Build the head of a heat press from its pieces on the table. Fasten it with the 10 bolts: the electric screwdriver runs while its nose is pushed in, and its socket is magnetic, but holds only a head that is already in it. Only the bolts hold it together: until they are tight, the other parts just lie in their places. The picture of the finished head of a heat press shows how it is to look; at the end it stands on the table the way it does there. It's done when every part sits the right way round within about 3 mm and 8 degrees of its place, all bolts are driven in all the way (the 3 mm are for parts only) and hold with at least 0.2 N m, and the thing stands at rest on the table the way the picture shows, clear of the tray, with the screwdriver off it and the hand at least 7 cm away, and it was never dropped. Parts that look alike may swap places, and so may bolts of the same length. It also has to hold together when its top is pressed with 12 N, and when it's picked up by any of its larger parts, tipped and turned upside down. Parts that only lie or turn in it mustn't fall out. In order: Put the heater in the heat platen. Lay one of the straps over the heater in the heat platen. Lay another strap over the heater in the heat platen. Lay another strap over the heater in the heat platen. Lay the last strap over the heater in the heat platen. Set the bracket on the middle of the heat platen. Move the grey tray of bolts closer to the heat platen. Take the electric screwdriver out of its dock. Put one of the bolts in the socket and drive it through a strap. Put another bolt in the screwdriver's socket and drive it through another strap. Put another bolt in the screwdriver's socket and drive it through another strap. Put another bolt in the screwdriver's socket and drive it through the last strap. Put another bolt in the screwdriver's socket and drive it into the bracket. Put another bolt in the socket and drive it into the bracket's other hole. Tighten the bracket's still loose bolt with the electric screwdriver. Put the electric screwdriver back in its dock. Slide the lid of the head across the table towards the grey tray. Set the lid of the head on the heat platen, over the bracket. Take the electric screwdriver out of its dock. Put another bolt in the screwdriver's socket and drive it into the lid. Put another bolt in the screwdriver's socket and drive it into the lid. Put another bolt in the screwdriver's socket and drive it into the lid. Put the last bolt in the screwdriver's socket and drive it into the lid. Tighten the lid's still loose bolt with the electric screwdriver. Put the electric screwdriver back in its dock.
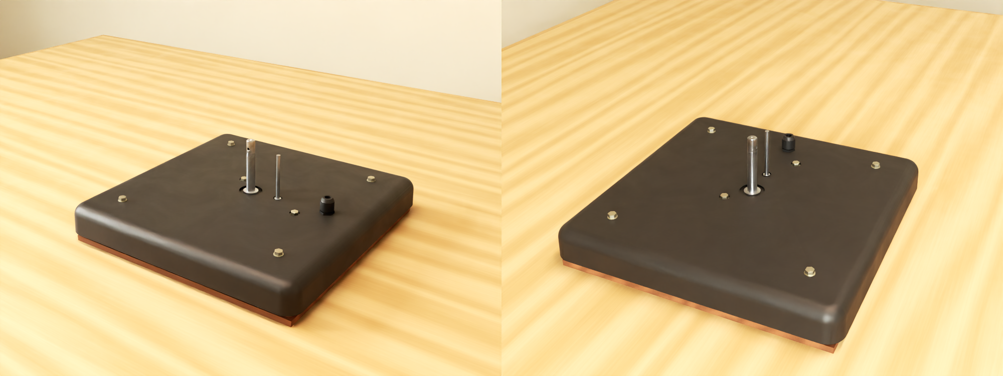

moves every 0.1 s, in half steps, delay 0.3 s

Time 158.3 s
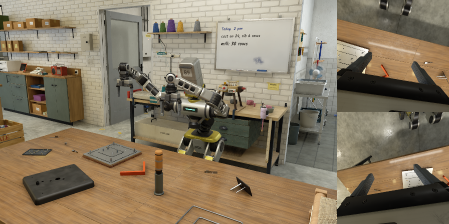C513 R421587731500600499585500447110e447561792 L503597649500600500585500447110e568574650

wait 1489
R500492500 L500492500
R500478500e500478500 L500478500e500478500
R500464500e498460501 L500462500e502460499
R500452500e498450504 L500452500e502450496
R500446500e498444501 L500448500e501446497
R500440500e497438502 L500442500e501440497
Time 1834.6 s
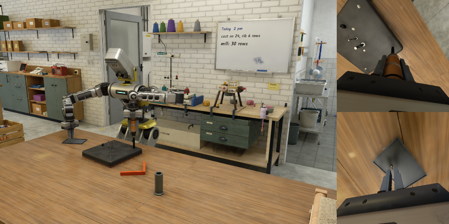C513 R328657703500600499558501581008e304599771 L446623649500600500600500501035e514576672

L458452513
R500504500500500500492 L426462521e441470463
L413466527
L413466527
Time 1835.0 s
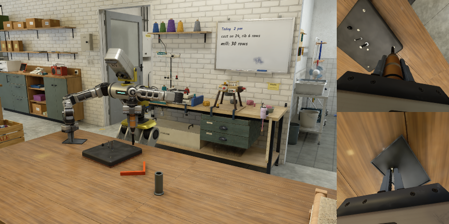C513 R328663702500600499553501584008e305600770 L443616650499600500600501502035e512575671

L413468527
L412470528
L414470529e419470482
L419470529
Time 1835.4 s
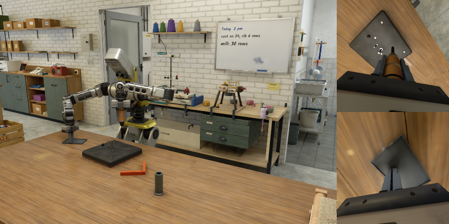C513 R328663702500600499554501584003e305600770 L425609655500600500600500502035e497569663

L419468529
L416466528
L414466529
L414468529e414470514
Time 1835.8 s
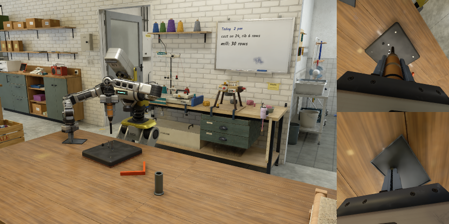C513 R328663702500600499554501584003e305600770 L406602662500600500600500502035e479563659

L413468527
L414468524
L416470524
L422472523
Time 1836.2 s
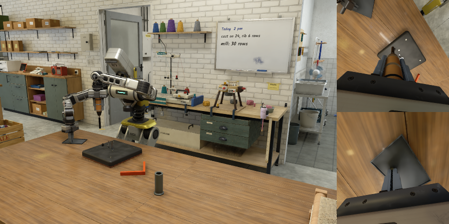C513 R328663702500600499554501584003e305600770 L387595668500600500600500502035e459557660

L440476519
L459482512
L480490505
hold
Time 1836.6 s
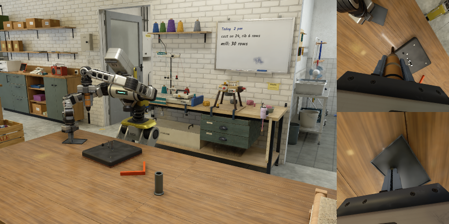C513 R328663702500600499554501584003e305600770 L369589674500600500600500502035e440553667

hold
hold
hold
hold
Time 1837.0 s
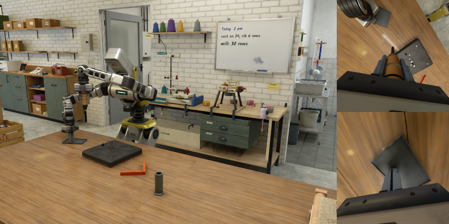C513 R328663702500600499554501584003e305600770 L365587675499600500600501501035e435552670

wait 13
R498494501
R497478499
R500458496498498501500
R504446494494490505500
R507450492491484509500
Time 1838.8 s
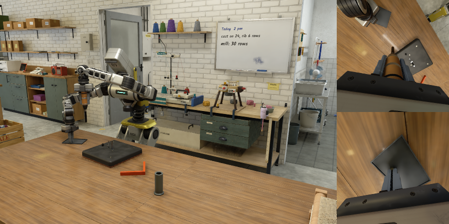C513 R328662702500600499554501584003e305600770 L365587675499600500600501501035e435552670

R508472490486478513500
R509490487483474517500
R510496484482472517500
R513496485481472516500
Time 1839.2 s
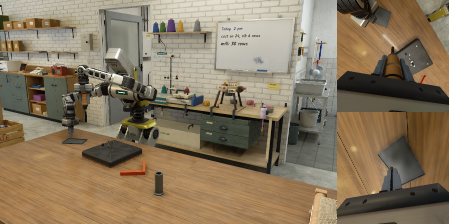C513 R329651700495600493546508589003e304596770 L365587675499600500600501501035e435552670

R513496485483472515500
R513496485483472517500
R515496484482472517500
R515496484481474516500
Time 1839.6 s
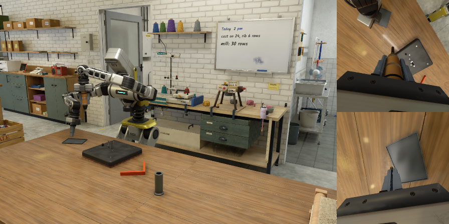C513 R331650697485596478524525594003e303596772 L365587675499600500600501501035e435552670

R513494485481474516500
R513496485483472517500
R516496486483472517500
R517496485481472516500
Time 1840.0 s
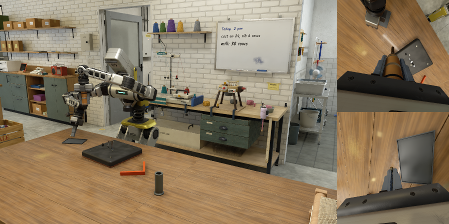C513 R334649694480591463503538592003e303596773 L365587675499600500600501501035e435552670

R517494485481472516500
R516494486482472517500
R513494485482474517500
R515492484483474515500
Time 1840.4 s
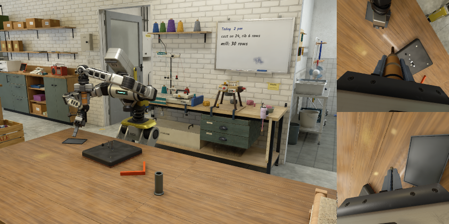C513 R338648690479580444475551583003e303598775 L365587675499600500600501501035e435552670

R517492485483472515500
R517492485482472517500
R516494488482472517500
R518494487481472516500
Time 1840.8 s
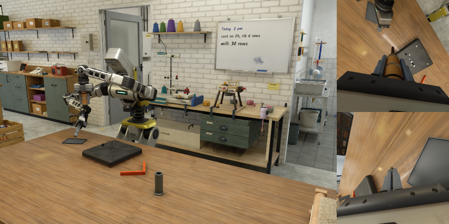C513 R341646687483569430452556568003e303599778 L365587675499600500600501501035e435552670

R518494487481472516500
R516494488483474517500
R518492487483474517500
R520492486481472516500
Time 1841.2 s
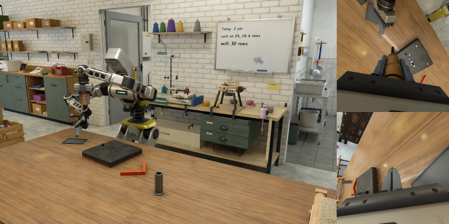C513 R345645684491557418432557547003e303600781 L365587675499600500600501501035e435552670

R519494489481472516500
R519494489482472517500
R519494489482472517500
R520494491483472517500
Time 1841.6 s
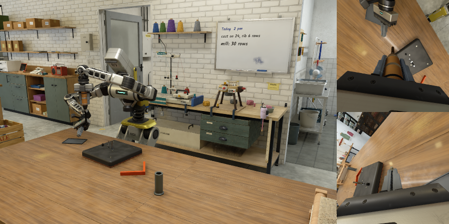C513 R349643681501546411419553526003e303602784 L365587675499600500600501501035e435552670

R520492491483472515500
R519492489481474516500
R520494491481474516500
R520494491483472517500
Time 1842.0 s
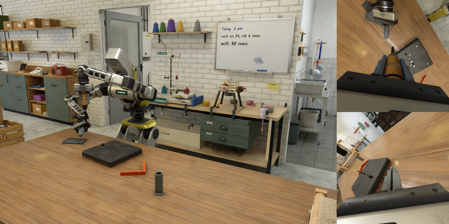C513 R354642678517533407409542498003e303603785 L365587675499600500600501501035e435552670

R520492491483472517500
R522492490481472516500
R521494493481472516500
R519496493482472517500 L500502500
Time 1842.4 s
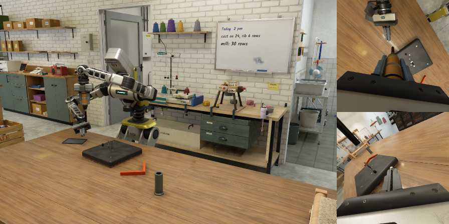C513 R358641676533524409408528474003e304607786 L365587675499600500600501501035e435552670

R519496493483474517500 L499514503
R520496495484476514500 L501528502e505508496
R516496497485480511500 L502534499
R510498498491486509500 L499534498
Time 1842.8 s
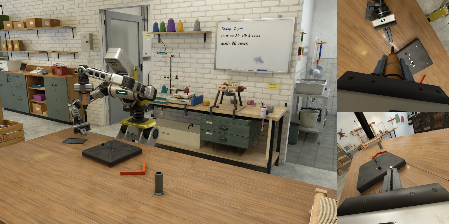C513 R363640674550517415413511451003e308615787 L365588675499600500600501501035e435552670

R505498497495492504500 L499532498
L499524498
L502510499
hold
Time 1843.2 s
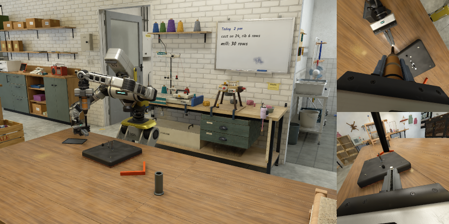C513 R365639674560514421420499440003e312621786 L365596675499600500600501501035e436555668

hold
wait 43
L500502500
L500512500
L500522500
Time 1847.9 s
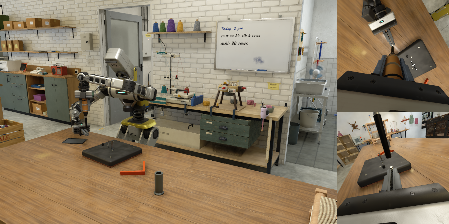C513 R366639674560514421421499439003e312622786 L365599674499600500600501501035e436557667

L500524500
L500520500
L498512501
L499506503
